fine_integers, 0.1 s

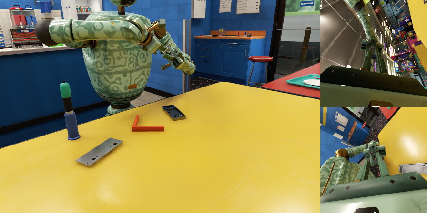R 467 -41 325, -29 89 -34, 77 1 -64, 27. L 435 -3 287, 29 -90 32, 77 2 -64, 14. Base. Camera 1204 -683 411, -72 61 -35, 65 76 -3
46652,-4058,32501,-16278,-10448,-3383,2652,43535,-339,28678,3725,13986,-17046,1378,0,0,0

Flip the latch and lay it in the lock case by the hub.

46656,-4039,32498,-16273,-10449,-3393,2652,43466,-497,28715,3659,13872,-17123,733,1,-3,-2
